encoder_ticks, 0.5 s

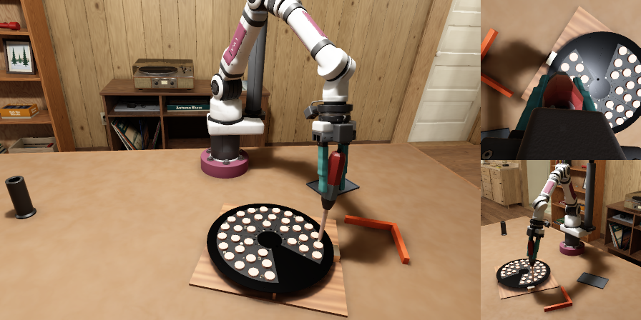R joints -25 26 97 -20 50 8, 438 179 185, 26 3 -96, 14 -99 1, 32. Camera 951 -117 520, -88 16 -46, 16 99 4
1768,2347,3146,1819,2616,2140,32

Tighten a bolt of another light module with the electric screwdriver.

1774,2350,3142,1825,2617,2129,20
